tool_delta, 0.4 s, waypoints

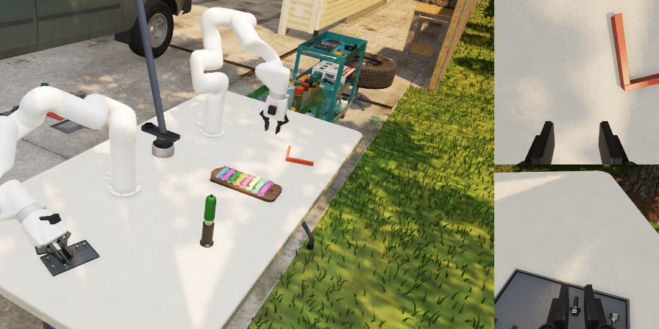R -440 975 1046, 74 50 -45, -52 0 -85, 15. L 225 860 1884, 0 100 0, 91 0 -42, 45. Camera 1010, 6 49 87, 99 -12 0

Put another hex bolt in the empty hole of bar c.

R502500499498500501500 L500500500500500500500
